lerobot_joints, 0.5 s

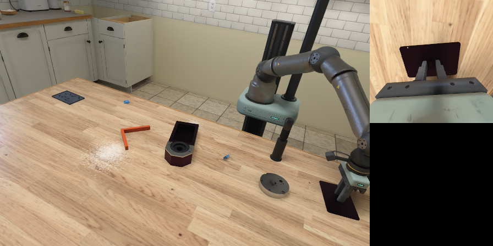R joints -41 58 -8 63 7 60 112, 577 404 20, 0 0 -100, -98 -19 0, 22. Torso joints 430. Base. Camera 1336 132 617, -77 -35 -53, -46 89 8
{"j1.pos": -40.9, "j2.pos": 57.9, "j3.pos": -7.8, "j4.pos": 62.5, "j5.pos": 7.5, "j6.pos": 60.3, "j7.pos": 111.7, "grip.pos": 20, "t1.pos": 430.0, "forward.pos": 0.0, "left.pos": 0.0, "turn_left.pos": 0.0}

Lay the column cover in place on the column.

{"j1.pos": -40.7, "j2.pos": 58.6, "j3.pos": -7.8, "j4.pos": 62.2, "j5.pos": 7.6, "j6.pos": 59.9, "j7.pos": 111.5, "grip.pos": 20, "t1.pos": 430.0, "forward.pos": 0.0, "left.pos": -0.1, "turn_left.pos": 0.0}
